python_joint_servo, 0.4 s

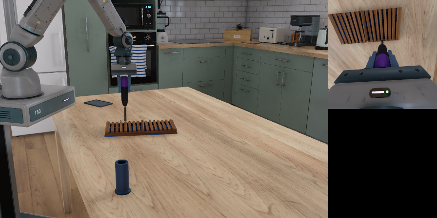R joints -14 31 31 120 -26 36 -51, 385 278 176, -1 1 -100, -91 -40 0, 31. Torso joints 564. Base. Camera 990 -1156 513, -27 93 -27, 96 28 0
arm.servo_j([-0.247, 0.542, 0.545, 2.094, -0.451, 0.624, -0.882])
arm.gripper.move(0.031)
torso.move(0.564)
base.move(0.000, 0.000, 0.000)

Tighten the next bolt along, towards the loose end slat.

arm.servo_j([-0.255, 0.545, 0.536, 2.097, -0.462, 0.617, -0.873])
arm.gripper.move(0.022)
